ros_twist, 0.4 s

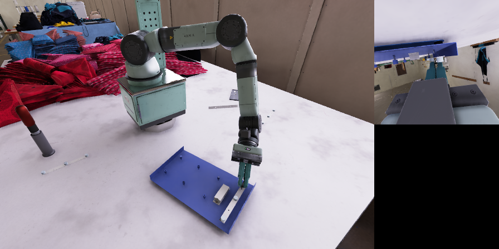R 554 34 57, 57 -71 -41, 78 62 0, 6. Camera 772 -308 553, -69 44 -58, 56 83 -3

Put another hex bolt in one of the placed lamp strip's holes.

twist: {linear: {x: 0.001, y: -0.002, z: -0.001}, angular: {x: 0.00, y: 0.00, z: 0.00}}
gripper: {position: 0.004}
